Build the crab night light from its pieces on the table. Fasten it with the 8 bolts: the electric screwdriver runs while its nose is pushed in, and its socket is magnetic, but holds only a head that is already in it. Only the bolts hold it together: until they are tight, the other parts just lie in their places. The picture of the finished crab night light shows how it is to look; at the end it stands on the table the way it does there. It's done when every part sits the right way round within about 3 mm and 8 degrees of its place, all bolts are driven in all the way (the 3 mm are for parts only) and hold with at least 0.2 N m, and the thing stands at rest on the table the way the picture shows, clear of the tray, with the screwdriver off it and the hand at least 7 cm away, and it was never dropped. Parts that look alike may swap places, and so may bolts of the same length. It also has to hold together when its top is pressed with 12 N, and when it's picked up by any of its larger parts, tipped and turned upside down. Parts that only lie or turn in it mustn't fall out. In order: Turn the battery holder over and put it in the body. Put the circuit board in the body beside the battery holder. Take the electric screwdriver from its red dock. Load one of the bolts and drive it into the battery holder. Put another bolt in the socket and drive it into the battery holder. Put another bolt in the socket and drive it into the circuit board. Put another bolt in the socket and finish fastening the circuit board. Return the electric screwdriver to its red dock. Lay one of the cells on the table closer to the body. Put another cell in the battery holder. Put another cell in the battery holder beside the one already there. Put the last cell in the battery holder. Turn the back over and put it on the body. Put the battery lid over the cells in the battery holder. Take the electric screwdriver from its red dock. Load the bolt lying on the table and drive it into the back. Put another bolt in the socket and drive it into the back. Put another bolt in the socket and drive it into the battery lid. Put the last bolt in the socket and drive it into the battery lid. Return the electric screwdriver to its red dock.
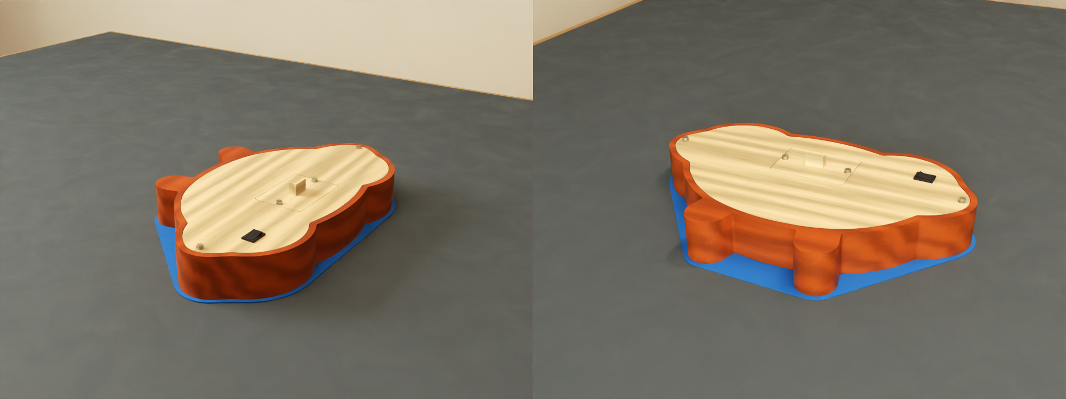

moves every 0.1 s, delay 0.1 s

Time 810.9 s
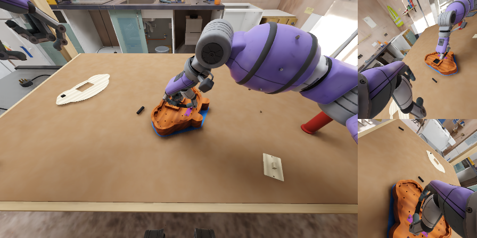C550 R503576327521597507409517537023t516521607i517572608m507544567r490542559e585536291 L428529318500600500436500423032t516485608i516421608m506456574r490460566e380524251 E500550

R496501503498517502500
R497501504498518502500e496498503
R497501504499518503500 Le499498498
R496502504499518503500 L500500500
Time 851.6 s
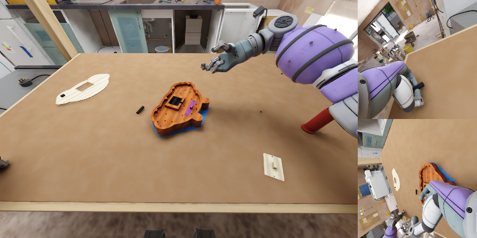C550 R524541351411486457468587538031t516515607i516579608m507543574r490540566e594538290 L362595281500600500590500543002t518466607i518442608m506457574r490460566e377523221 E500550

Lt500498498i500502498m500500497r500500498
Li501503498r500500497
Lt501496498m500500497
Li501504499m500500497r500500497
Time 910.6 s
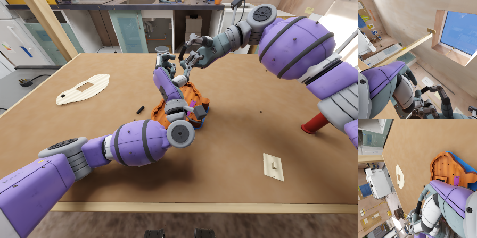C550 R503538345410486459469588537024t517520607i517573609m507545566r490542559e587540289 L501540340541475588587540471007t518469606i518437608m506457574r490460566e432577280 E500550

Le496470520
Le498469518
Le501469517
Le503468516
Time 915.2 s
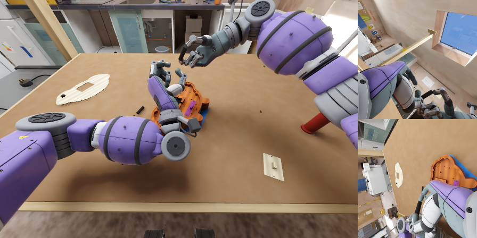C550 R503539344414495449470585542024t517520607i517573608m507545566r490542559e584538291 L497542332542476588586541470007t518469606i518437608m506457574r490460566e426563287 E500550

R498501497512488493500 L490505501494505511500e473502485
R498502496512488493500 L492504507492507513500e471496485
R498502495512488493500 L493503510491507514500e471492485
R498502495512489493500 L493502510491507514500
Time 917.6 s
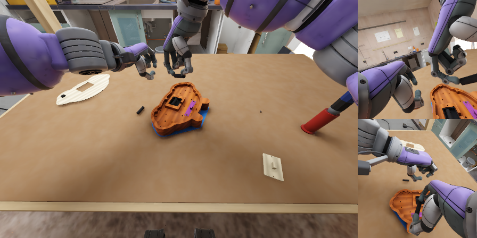C550 R501549330515590460443541571024t517520607i517573608m507545566r490542559e570516296 L480556352538587532487540409007t518469606i518437608m506457574r490460566e394518273 E500550

R499502495508492495500
R499502497505494497500
R499501498503497499500
hold
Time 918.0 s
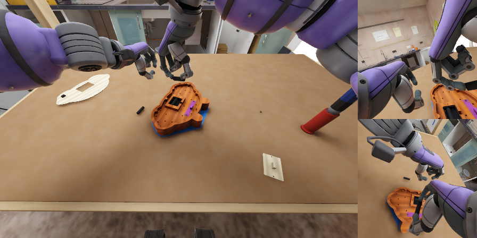C550 R500550328526593474437537568024t517520607i517573608m507545566r490542559e570515296 L480556352538587531485538409007t518469606i518437608m506457574r490460566e395517274 E500550

R500500500
hold
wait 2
Rt500503500
hold
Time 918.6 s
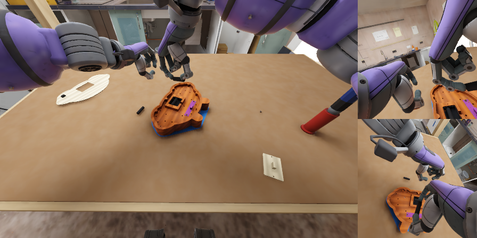C550 R500550328526593475436536568024t517520607i517573608m507545566r490542559e570515296 L480556352538587531486538409007t518469606i518437608m506457574r490460566e395517274 E500550

hold
hold
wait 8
Ri501496498
Rt500504498
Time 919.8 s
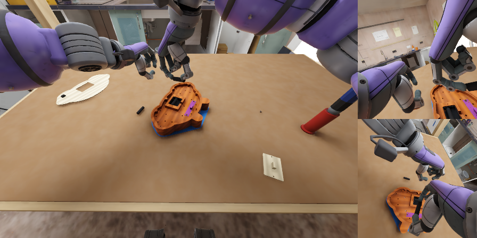C550 R500550328526593475436536568024t516519607i517572608m507545566r490542559e570515296 L480556352538587531486538409007t518469606i518437608m506457574r490460566e395517274 E500550

hold
hold
hold
hold
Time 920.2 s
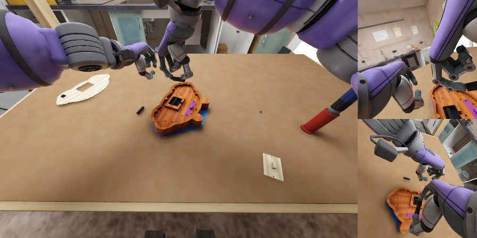C550 R500550328526593475436536568024t517520607i517573608m507545566r490542559e570515296 L480556352538587531486538409007t518469606i518437608m506457574r490460566e395517274 E500550

hold
hold
hold
Ri500495499
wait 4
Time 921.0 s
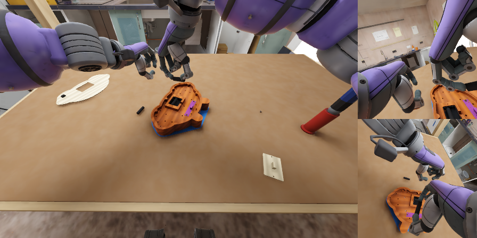C550 R500550328526593475436536568024t517520607i517573608m507545566r490542559e570515296 L480556352538587531486538409007t518469606i518437608m506457574r490460566e395517274 E500550

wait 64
L499499499
L495493496500499500500
L489488492499497501500
L480485486496494503500
L473484481493491505500e490483481
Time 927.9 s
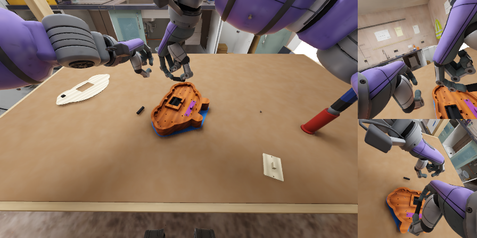C550 R500550328526593475436536568024t517520607i517573608m507545566r490542559e570515296 L476553350536588531488537408007t518469606i518437608m506457574r490460566e393516271 E500550

Re500497500 L469483479491489506500e489488480
L466483478490489506500
L465481477490489507500e489500484
L465479477491488507500e491503487
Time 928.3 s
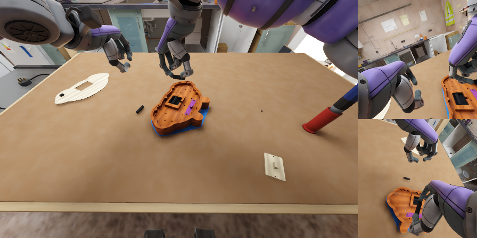C550 R502545331527593475436536568024t517520607i517573608m507545566r490542559e573510299 L464541342524594524502524403007t518469606i518437608m506457574r490460566e391506264 E500550

L464482477490488507500
L464483477490488507500e494503490
L465481476490488507500
L465483476490488507500e496501493
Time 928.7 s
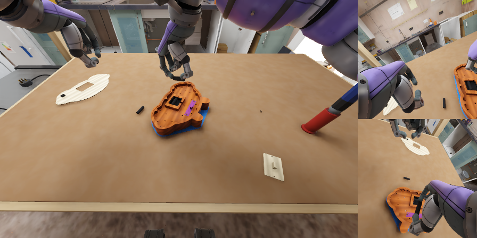C550 R500550328526593475436536568024t517520607i517573608m507545566r490542559e570513295 L446537329511598514517512402007t518469606i518437608m506457574r490460566e384512257 E500550

L468483479491489506500
L472485482492490506500
L478487486494493505500
L485492491496495503500
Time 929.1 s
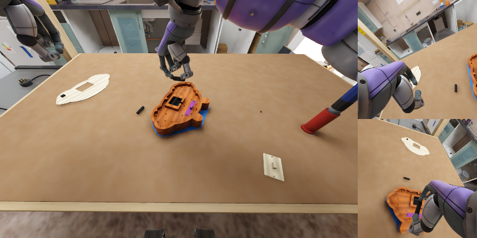C550 R500550328526593475436536568024t517520607i517573608m507545566r490542559e570514295 L432530320501600503531503405007t518469606i518437608m506457574r490460566e383511253 E500550

L492497495
hold
hold
hold
hold
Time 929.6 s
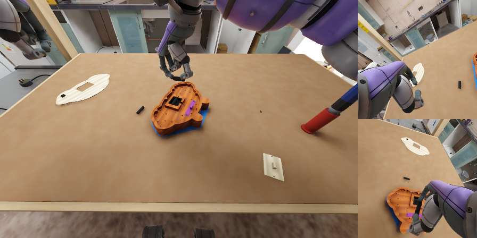C550 R500550328526593475436536568024t517520607i517573608m507545566r490542559e570513295 L429529318500600501534501406007t518469606i518437608m506457574r490460566e382511252 E500550

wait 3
B500503500
B500509500
B500518500
R498500500500500499500 B500524500
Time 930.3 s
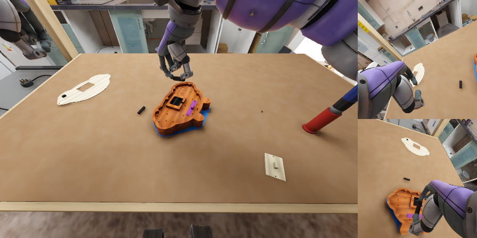C550 R499550328526593475436536568024t517520607i517573608m507545566r490542559e570514295 L428529318499600501534501406007t518469606i518437608m506457574r490460566e382511252 E500550

B500527500
B500526500
B500521500
B500512500
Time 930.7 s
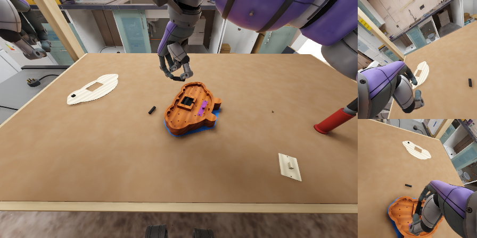C550 R500549330527593475437537568024t517520607i517573608m507545566r490542559e571512298 L429528320500600501534501406007t518469606i518437608m506457574r490460566e383510254 E500550

hold
hold
hold
hold
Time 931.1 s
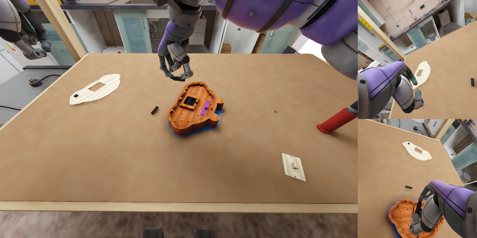C550 R501550327527593475437537568024t517520607i517573608m507545566r490542559e570514294 L430529317500600501534501406007t518469606i518437608m506457574r490460566e382512251 E500550

hold
hold
hold
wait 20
R503501501500501501500
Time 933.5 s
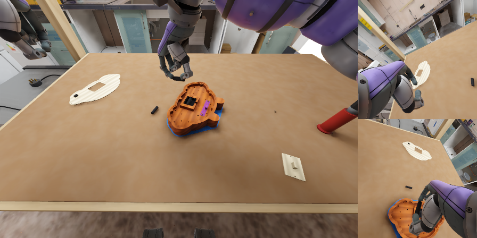C550 R500550327527593475437537568024t517520607i517573608m507545566r490542559e570514294 L429530317500600501534501406007t518469606i518437608m506457574r490460566e382512251 E500550

R510504502500502503500
R519508503499503505500
R530512505499505508500
R537514506499507511500
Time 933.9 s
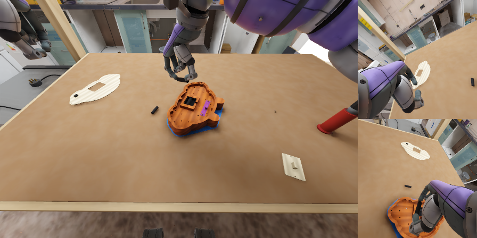C550 R503552327524594475437535569024t517520607i517573608m507545566r490542559e576517293 L429530317500600501534501406007t518469606i518437608m506457574r490460566e382512251 E500550

R542517506498508512500
R544519507498508512500e544521474
R543519507498507512500
R544519506498508513500
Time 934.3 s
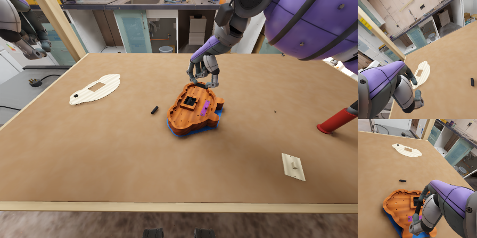C550 R521559330503596471440525576024t517520607i517573608m507545566r490542559e594526284 L429530317500600501534501406007t518469606i518437608m506457574r490460566e382511251 E500550

R543519506498508513500
R542518507499508512500
R543517508499508512500
R545517507498508512500e521509472
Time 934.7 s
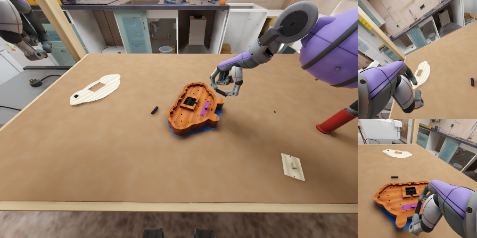C550 R539568333481593470446516582024t517520607i517573608m507545566r490542559e608535271 L429530317500600501534501406007t518469606i518437608m506457574r490460566e382512251 E500550

R544518505498508513500
R544519505499508513500
R543519506499508512500
R542519506498508512500
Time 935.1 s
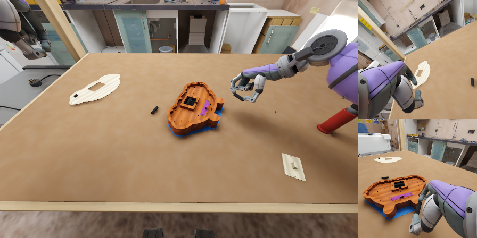C550 R558575336460587471454508588024t517520607i517573608m507545566r490542559e616539259 L429529317500600501534501406007t518469606i518437608m506457574r490460566e382512251 E500550

R539519505498508511500
R532518505499506509500
R520518504500504506500
R510520502500502503500i501496499
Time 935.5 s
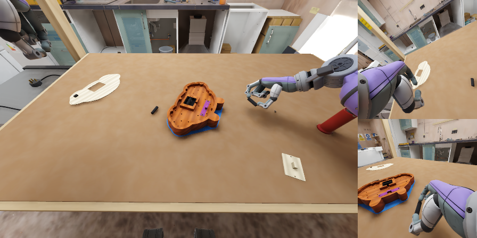C550 R574583338443578475463503593024t517520607i517573608m507545566r490542559e617543254 L429529317500600501534501406007t518469606i518437608m506457574r490460566e382512251 E500550

R504521501e498505502
R501520500
R500516500
R499511500
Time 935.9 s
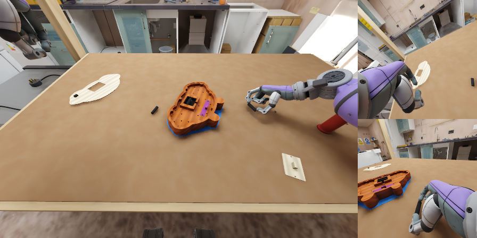C550 R577591339440577476464502593024t517520607i517573608m507545566r490542559e617546255 L429529317500600501534501406007t518469606i518437608m506457574r490460566e382512251 E500550

hold
R500501500
hold
hold
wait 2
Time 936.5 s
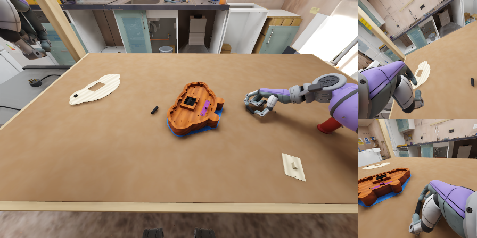C550 R576594339441577476464502593024t517520607i517573608m507545566r490542559e616547255 L429529317500600501534501406007t518469606i518437608m506457574r490460566e382512251 E500550

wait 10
R500502500
R500503500500501500500
R500503500
hold
R500501500
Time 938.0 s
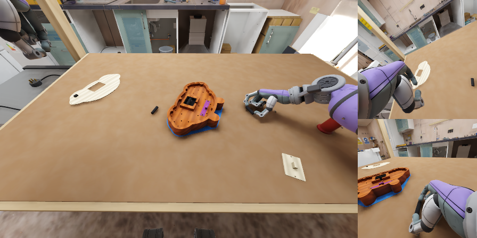C550 R576595339440577476465502594024t517520607i517573608m507545566r490542559e616547255 L429529317500600501534501406007t518469606i518437608m506457574r490460566e382512251 E500550

R500502500
hold
hold
hold
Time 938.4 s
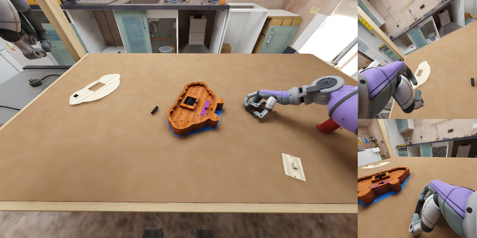C550 R577596339440577476465502594024t517520607i517573608m507545566r490542559e616548255 L429529317500600501534501406007t518469606i518437608m506457574r490460566e382512251 E500550

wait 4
Rt501503499
Ri500496499
hold
hold
hold
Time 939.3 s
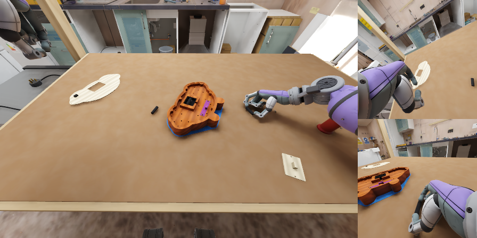C550 R577596339440577476465502594024t517520607i517573608m507545566r490542559e616548255 L429529317500600501534501406007t518469606i518437608m506457574r490460566e382512251 E500550

Rt499503499
hold
hold
Rt500502499i500497499
Rt501500500i500499500
